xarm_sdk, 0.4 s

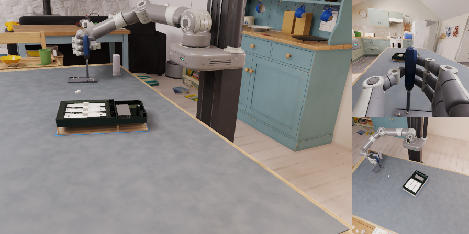R 522 -292 178, 15 99 -2, 99 -15 0, 21, tips 0 -24 175, 30 20 178, 0 20 178, -30 20 178. Base. Camera 809 1403 490, -40 -84 -37, -91 41 5
arm.set_servo_cartesian([521.7, -291.9, 178.5, 169.5, -88.6, 91.9])
arm.set_gripper_position(117)
arm.move_thumb(0.0, -24.0, 175.4)
arm.move_index(30.3, 20.2, 177.8)
arm.move_middle(0.0, 20.3, 177.9)
arm.move_ring(-30.3, 20.5, 178.2)
base.move(0.0, 0.0, 0.0)

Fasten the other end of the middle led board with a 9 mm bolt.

arm.set_servo_cartesian([522.1, -291.5, 165.9, 196.0, -88.5, 65.4])
arm.set_gripper_position(34)
arm.move_thumb(0.0, -5.6, 168.5)
arm.move_index(30.3, 9.6, 174.2)
arm.move_middle(0.0, 9.7, 174.9)
arm.move_ring(-30.3, 10.4, 175.0)
